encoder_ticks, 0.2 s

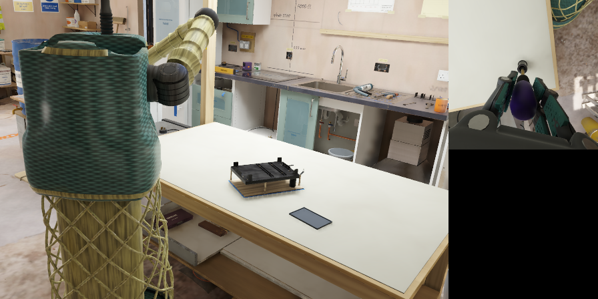R joints 117 12 51 96 117 57 46, 733 71 261, 1 1 -100, -36 93 0, 32. Torso joints 739. Base. Camera -1361 -481 800, 94 4 -34, 5 -100 4
3375,2181,2626,3141,3381,2696,2575,32,739,0,0,2048

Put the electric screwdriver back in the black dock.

3369,2180,2623,3141,3376,2690,2577,0,739,0,0,2048
